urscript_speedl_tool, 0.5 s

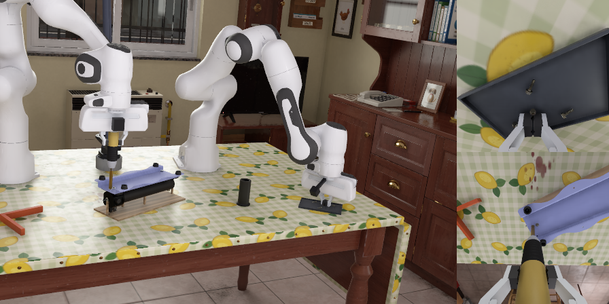R -304 462 1660, -2 100 0, 90 2 44, 31. L 410 682 1902, 3 100 3, -78 0 62, 2. Camera 699, 2 27 96, 100 -9 0

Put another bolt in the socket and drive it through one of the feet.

speedl(in_tool([0.003, 0.010, -0.058, 0.00, 0.00, 0.00]), a=5) # right
rq_move(255) # right
speedl(in_tool([0.076, 0.086, -0.100, -0.17, 0.42, 0.15]), a=5) # left
rq_move(244) # left
